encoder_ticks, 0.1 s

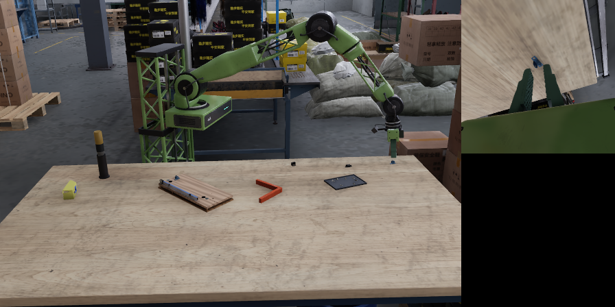R joints -5 62 80 -8 32 7, 1036 70 31, 12 -7 -99, -9 99 -8, 21. Torso joints 700. Base. Camera 1144 -2017 845, -37 85 -37, 92 39 -3
1990,2753,2957,1958,2407,2124,21,700,0,0,2048

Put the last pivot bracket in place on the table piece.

1994,2759,2935,1999,2446,1987,21,700,0,0,2048
